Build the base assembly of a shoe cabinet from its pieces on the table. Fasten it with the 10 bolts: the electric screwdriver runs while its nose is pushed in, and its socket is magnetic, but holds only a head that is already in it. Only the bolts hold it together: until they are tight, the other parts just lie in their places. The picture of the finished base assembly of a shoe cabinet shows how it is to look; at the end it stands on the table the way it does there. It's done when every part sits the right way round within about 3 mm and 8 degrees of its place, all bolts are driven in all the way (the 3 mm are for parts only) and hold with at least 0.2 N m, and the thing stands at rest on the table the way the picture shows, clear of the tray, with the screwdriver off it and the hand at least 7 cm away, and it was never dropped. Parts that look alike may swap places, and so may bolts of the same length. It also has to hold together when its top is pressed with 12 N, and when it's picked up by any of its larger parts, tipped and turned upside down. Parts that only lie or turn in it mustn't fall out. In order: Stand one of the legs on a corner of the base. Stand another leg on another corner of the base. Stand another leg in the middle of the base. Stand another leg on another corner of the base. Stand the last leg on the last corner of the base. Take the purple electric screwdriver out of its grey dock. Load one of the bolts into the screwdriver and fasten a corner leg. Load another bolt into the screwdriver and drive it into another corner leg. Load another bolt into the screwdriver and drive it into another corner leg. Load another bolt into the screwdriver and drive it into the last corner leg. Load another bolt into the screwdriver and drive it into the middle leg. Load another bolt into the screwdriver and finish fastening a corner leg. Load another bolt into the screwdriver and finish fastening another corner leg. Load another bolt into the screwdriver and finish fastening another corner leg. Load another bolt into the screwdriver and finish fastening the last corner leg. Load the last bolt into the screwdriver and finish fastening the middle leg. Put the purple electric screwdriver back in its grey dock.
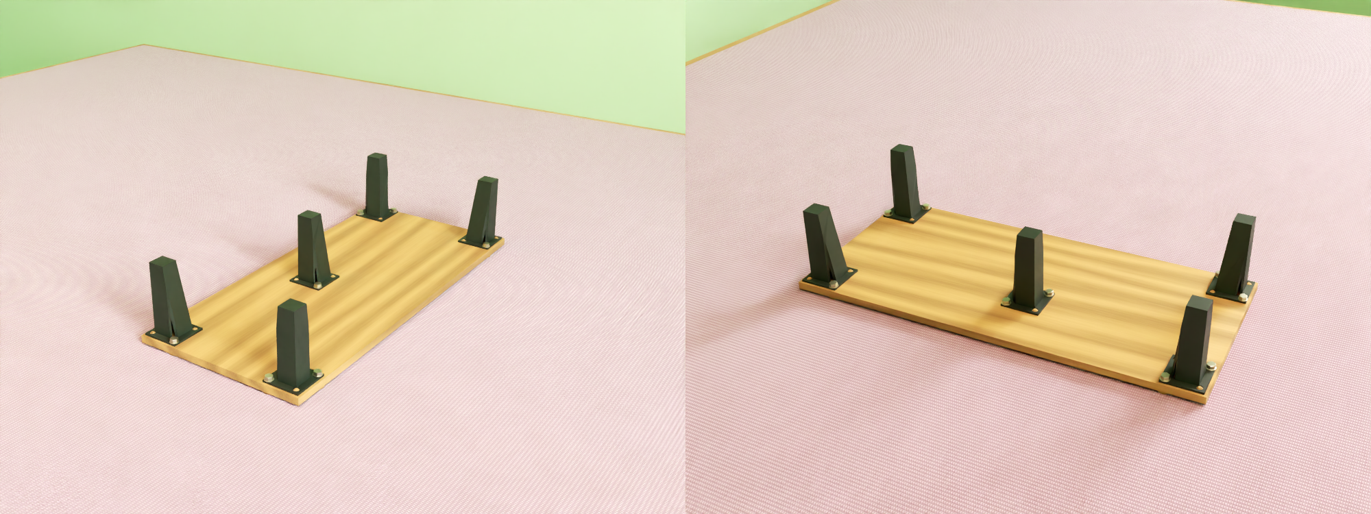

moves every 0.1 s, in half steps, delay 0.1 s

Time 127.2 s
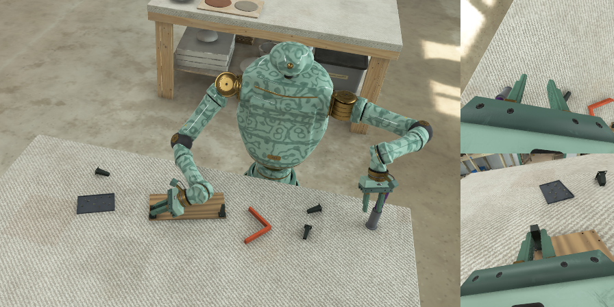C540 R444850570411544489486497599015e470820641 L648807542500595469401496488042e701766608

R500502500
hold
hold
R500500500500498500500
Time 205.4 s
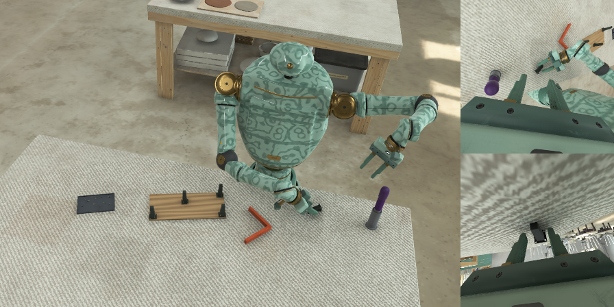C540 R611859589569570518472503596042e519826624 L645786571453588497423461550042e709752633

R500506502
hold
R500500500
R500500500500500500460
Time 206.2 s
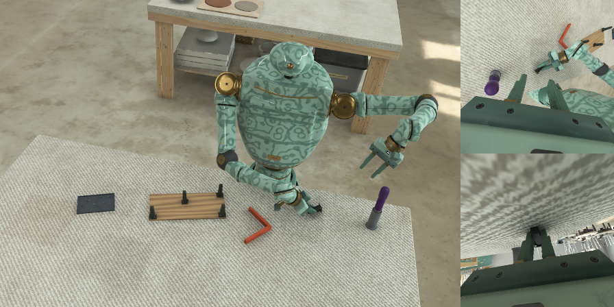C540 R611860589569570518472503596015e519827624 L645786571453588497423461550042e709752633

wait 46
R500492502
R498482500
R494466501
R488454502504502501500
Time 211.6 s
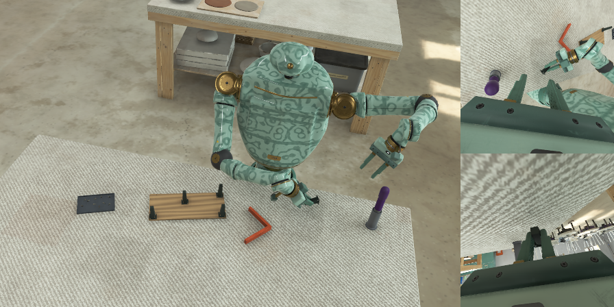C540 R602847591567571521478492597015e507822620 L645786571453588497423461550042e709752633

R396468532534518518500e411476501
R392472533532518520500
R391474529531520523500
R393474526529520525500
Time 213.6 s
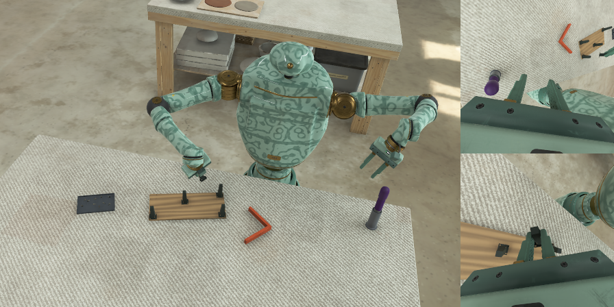C540 R485835610503584554581466548015e447776640 L645786571453588497423461550042e709752633

R407532463522524543500e532482443
R416534455522528543500 Le501508496
R428532451520528539500
R440530454517524534500
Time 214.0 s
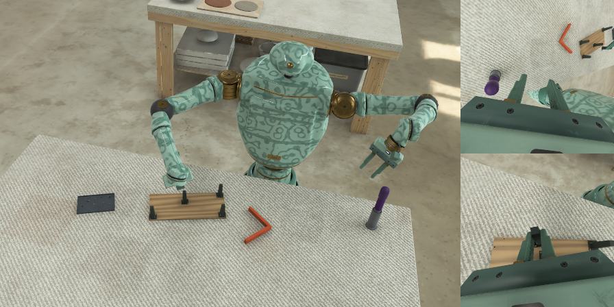C540 R466841601492572569596486526015e456775626 L645786571453588497423461550042e710753633

R459522465513518526500
R477512478507512517500
R490506490
hold
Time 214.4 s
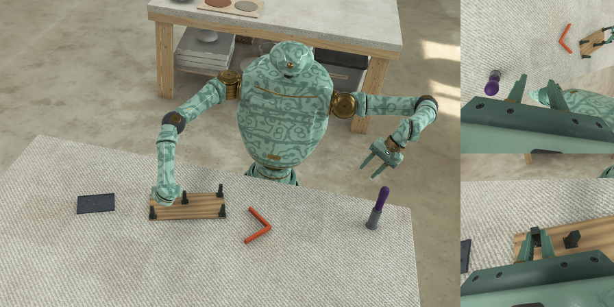C540 R459845595490564576599499513015e465779618 L645786571453588497423461550042e710753633

R498500500
hold
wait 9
R498500502
R493500503
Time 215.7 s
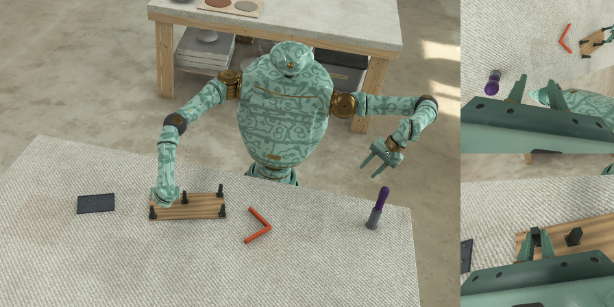C540 R459845594490564576599500513015e465779618 L645786571453588497423461550042e710753633

R483500507
R471502509500500502500
R461504511
R454504515
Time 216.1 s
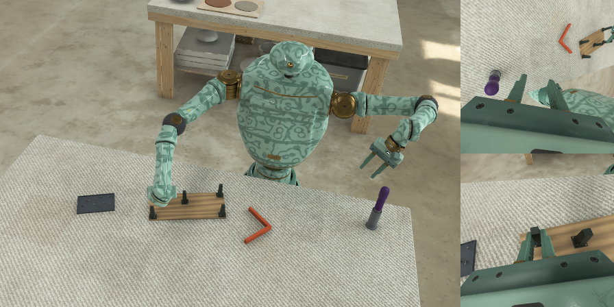C540 R453846596490564576599501513015e464780619 L645786571453588497423461550042e710753633

R456506514500498500500
R466508513
R477508508
R487510505
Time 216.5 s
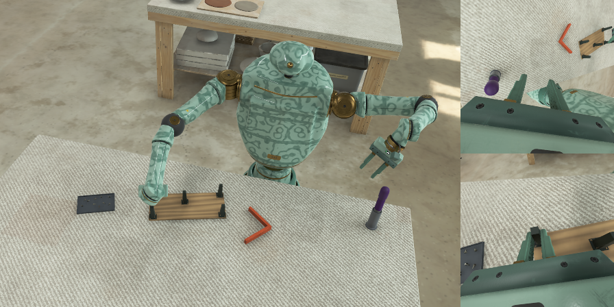C540 R445848598489564576599501514015e463783621 L645786571453588497423461550042e710753633

R494510503
R498508502
R500506500
R500506500
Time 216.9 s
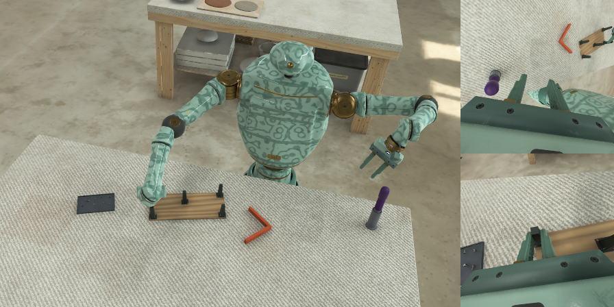C540 R444850599489564576599501514015e464784620 L645786571453588497423461550042e710753633

R500504500
R500504502
hold
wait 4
R500504502500500500519
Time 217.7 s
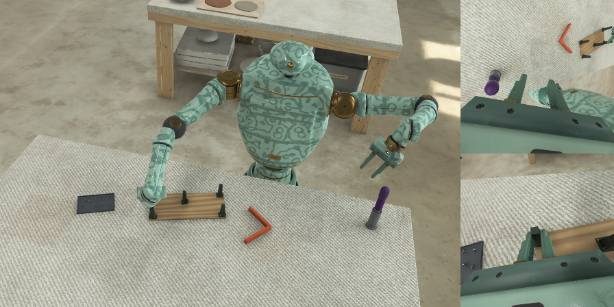C540 R444850598489564576599501514015e464785620 L645786571453588497423461550042e710753633

R500502502
R500496502500500500512
R500490498
R501486494
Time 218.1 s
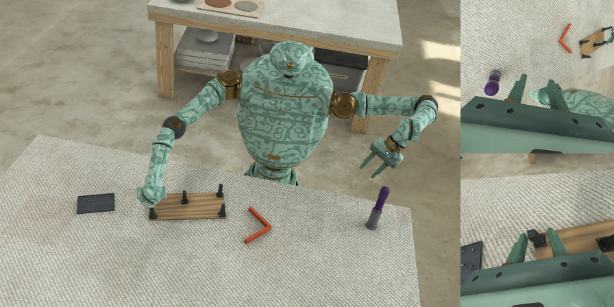C540 R445850599489564576599501514041e464785620 L645786571453588497423461550042e710753633

R502476487
R503464481
R503454481
R503452485
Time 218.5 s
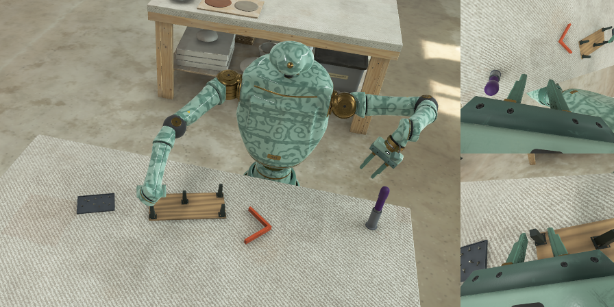C540 R445845596489564576599501514041e465782619 L645786571453588497423461550042e710753633

R500468492
R499486496
hold
hold
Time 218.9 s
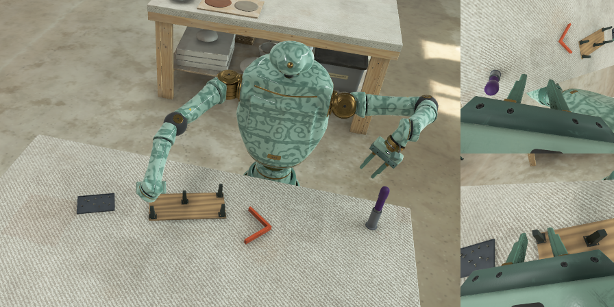C540 R445838594489564576599501514041e466778617 L645786571453588497423461550042e710753633

R500498502
hold
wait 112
R498500500496500499500
R498500502491502498500
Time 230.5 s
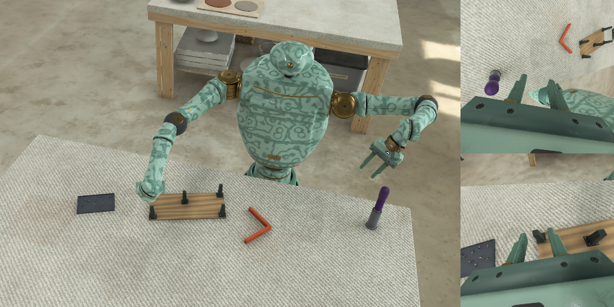C540 R445838594489565575599501514041e465778618 L645786571453588497423461550042e710753633

R497502505481502495500
R495504507468502494500
R496504509455504490500e423478588
R496506509447504488500
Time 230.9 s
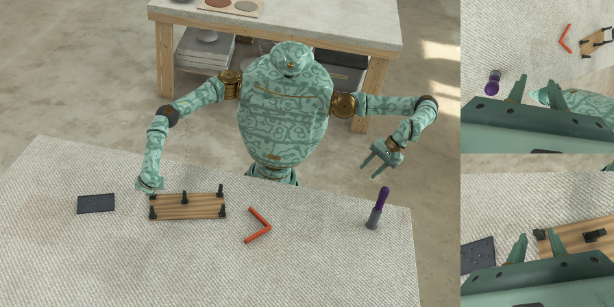C540 R444840595494580560599499512041e453774630 L645786571453588497423461550042e710753633

R496504509442504486500
R496502509442506486500
R496498509447504488500
R495498507455504488500
